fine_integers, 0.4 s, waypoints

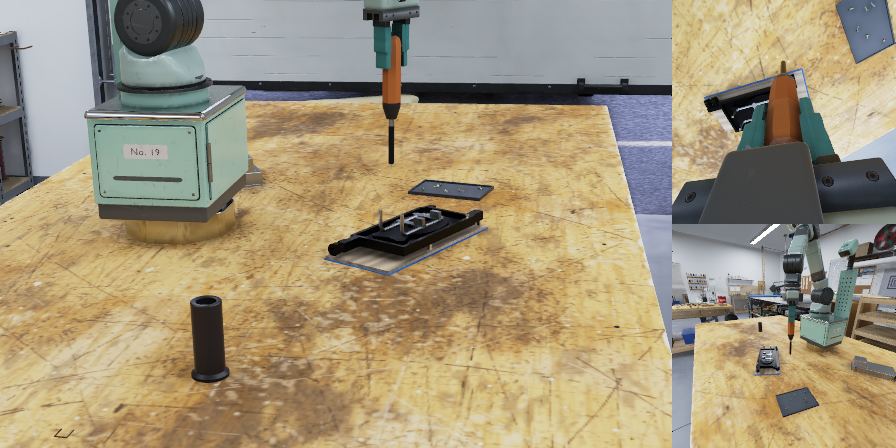R 370 120 288, 0 0 -100, 57 82 0, 32. Camera 637 -1728 570, -19 94 -30, 98 19 -2
37018,12028,28836,-9292,-29964,31,3233

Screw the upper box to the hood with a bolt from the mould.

25769,23972,28912,-7094,-30573,-25,59
